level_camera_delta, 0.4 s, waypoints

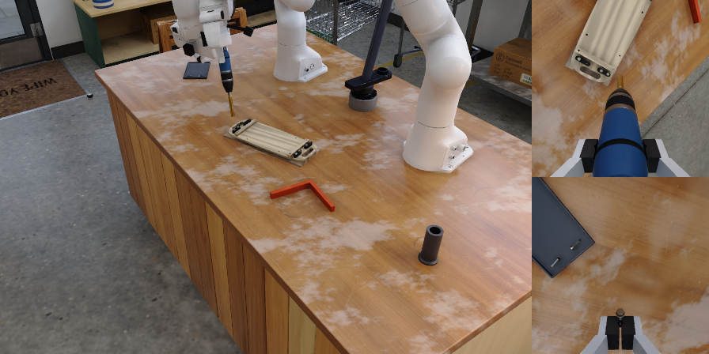R -259 799 1792, 12 98 15, 78 0 -63, 2. L -143 663 1487, 15 92 -36, -11 -34 -93, 36. Camera 917, -1 60 80, 100 2 0

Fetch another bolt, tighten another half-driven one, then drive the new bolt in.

R503487436508564488498 L452441444526445518464
